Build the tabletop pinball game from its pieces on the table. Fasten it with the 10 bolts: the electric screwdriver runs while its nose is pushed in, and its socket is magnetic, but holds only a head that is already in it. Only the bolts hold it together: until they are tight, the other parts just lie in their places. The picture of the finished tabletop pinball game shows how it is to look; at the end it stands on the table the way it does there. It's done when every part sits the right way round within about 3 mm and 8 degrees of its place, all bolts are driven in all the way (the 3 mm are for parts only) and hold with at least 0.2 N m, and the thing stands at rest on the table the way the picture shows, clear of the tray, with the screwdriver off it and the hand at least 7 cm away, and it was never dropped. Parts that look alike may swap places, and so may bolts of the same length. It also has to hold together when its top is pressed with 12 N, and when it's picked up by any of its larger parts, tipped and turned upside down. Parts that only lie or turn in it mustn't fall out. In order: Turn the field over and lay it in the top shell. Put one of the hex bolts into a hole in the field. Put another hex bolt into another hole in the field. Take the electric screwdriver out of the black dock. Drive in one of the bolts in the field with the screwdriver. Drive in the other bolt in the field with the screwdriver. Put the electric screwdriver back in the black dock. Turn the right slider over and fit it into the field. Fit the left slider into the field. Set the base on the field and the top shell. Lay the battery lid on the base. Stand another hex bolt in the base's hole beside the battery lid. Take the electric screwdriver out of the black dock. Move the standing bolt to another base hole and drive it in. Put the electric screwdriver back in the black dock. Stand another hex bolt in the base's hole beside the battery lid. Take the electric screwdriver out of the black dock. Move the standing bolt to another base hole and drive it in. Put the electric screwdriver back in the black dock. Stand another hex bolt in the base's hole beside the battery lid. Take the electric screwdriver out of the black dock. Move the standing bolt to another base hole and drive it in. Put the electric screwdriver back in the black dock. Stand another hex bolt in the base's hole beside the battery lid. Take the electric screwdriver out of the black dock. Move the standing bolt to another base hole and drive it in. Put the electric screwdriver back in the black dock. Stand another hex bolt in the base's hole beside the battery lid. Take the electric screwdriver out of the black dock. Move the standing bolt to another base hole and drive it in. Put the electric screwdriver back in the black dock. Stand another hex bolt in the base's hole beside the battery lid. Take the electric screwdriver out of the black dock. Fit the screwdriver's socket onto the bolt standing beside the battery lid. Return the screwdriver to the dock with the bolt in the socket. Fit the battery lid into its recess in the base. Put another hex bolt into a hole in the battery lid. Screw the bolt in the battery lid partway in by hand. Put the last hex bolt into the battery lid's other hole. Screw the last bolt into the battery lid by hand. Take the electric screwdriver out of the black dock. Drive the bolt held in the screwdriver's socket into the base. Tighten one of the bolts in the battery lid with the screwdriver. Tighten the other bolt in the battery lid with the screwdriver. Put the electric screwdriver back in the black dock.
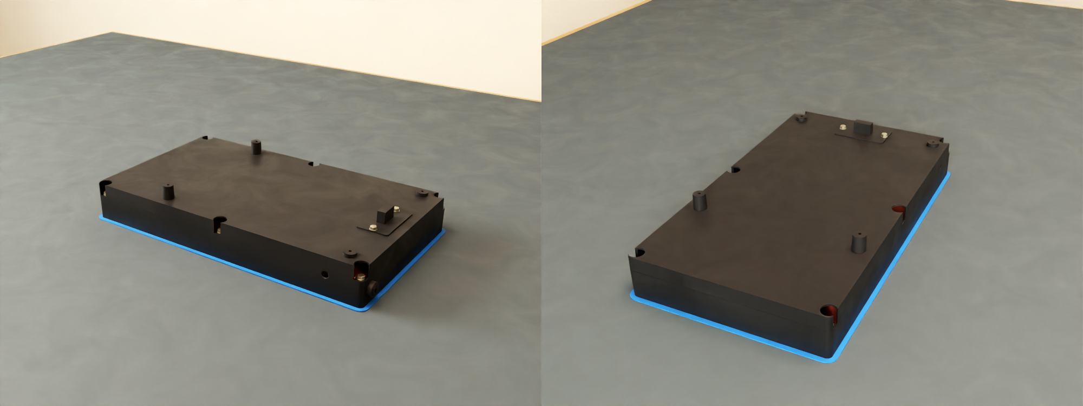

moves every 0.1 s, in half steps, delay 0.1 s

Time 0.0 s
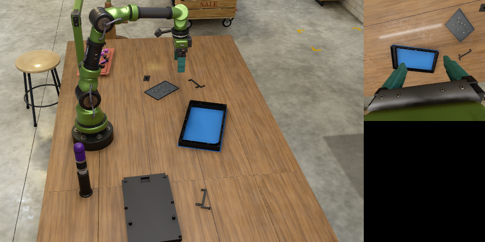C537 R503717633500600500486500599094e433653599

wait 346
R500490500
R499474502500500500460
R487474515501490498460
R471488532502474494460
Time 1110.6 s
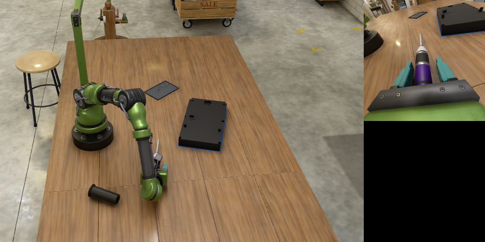C537 R483778547503538593600500497058e463696540

R485440499500494500504
R459434497500480500500e475456513
R426438495500464500500e480460517
R411454488500452500500e489472515
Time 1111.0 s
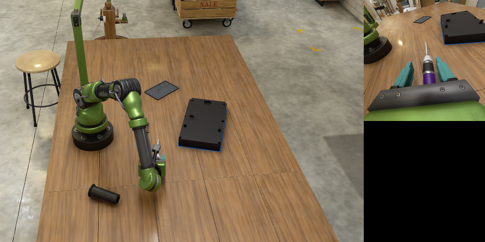C537 R478766547496538592600500504062e459687542

R411472477500444500500e497486510
R419486465500440500500
R431494454500440500500e506504502
R443498437498442499500e522514505
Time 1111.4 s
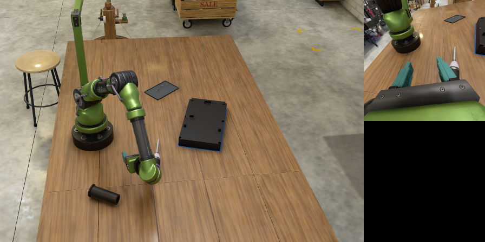C537 R460758542462539584591500542062e457682545

R456500423499442502500
R468506410500442500500
R477512402498444499500
R485516403498452499500
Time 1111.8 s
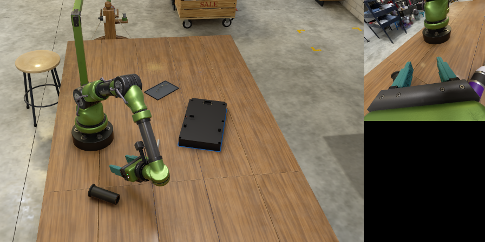C537 R450758525430540560565500576062e461687544

R493516412500462500500
R497522432500472500500
R499528451500480500500
R499528470
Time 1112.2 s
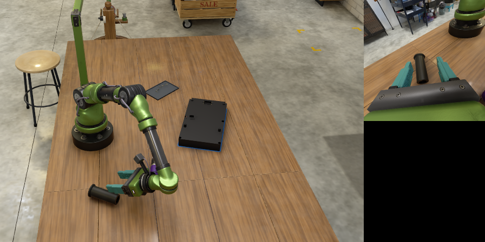C537 R448762507416540537541500591062e464695541

R498524487
R499514497499498497500
R500506500
R500502500500500500500
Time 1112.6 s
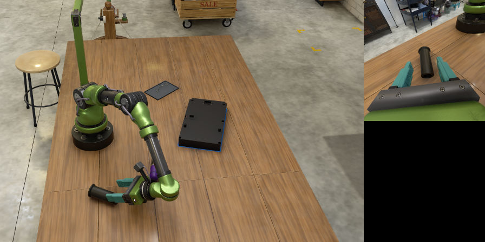C537 R447767503415541533536500593062e465699539

hold
hold
hold
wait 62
R497504501500500500496
